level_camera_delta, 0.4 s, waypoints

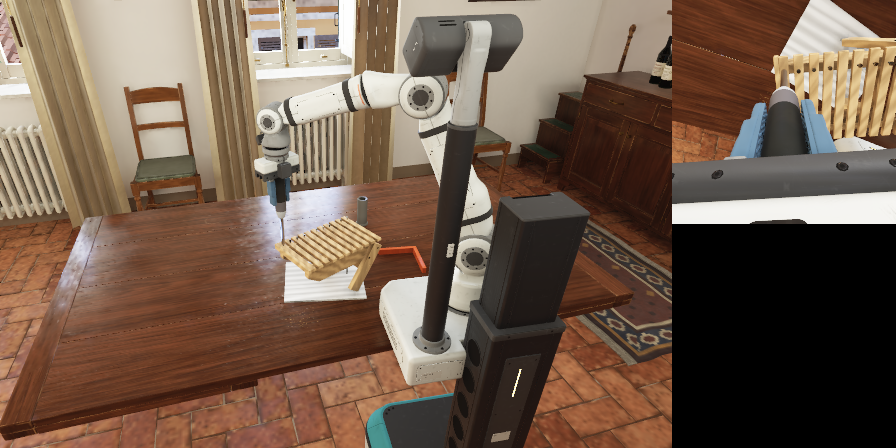R -155 556 1089, 0 100 0, 78 0 63, 31. Base. Camera 874, 0 50 86, 100 0 0

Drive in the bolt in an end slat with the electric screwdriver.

R500504500500500500470 B500500500
